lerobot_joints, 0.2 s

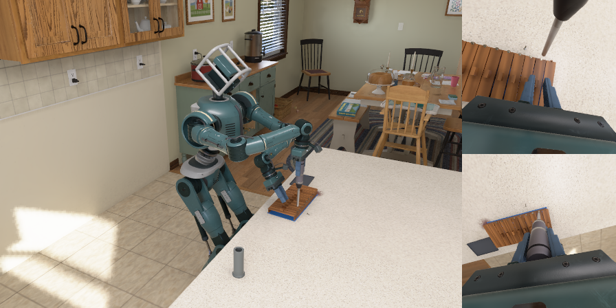R joints 91 28 -78 80 -91 102 56, 527 -137 238, -1 0 -100, -6 -100 0, 32. L joints 75 -8 -98 85 39 -85 -84, 460 -134 80, 58 -2 -81, -4 -100 0, 18. Torso joints 361. Base. Camera 1035 -1652 985, -45 80 -39, 87 49 0
{"right_j1.pos": 90.9, "right_j2.pos": 28.1, "right_j3.pos": -78.4, "right_j4.pos": 80.4, "right_j5.pos": -90.9, "right_j6.pos": 102.0, "right_j7.pos": 55.9, "right_grip.pos": 29, "left_j1.pos": 74.5, "left_j2.pos": -7.6, "left_j3.pos": -98.3, "left_j4.pos": 85.0, "left_j5.pos": 39.1, "left_j6.pos": -85.4, "left_j7.pos": -83.9, "left_grip.pos": 16, "t1.pos": 361.4, "forward.pos": 0.0, "left.pos": 0.0, "turn_left.pos": 0.0}

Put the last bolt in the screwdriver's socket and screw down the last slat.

{"right_j1.pos": 90.9, "right_j2.pos": 28.2, "right_j3.pos": -78.4, "right_j4.pos": 80.5, "right_j5.pos": -90.8, "right_j6.pos": 102.1, "right_j7.pos": 56.0, "right_grip.pos": 0, "left_j1.pos": 75.0, "left_j2.pos": -7.5, "left_j3.pos": -97.8, "left_j4.pos": 85.3, "left_j5.pos": 39.5, "left_j6.pos": -86.0, "left_j7.pos": -84.2, "left_grip.pos": 16, "t1.pos": 361.5, "forward.pos": 0.0, "left.pos": 0.1, "turn_left.pos": 0.0}
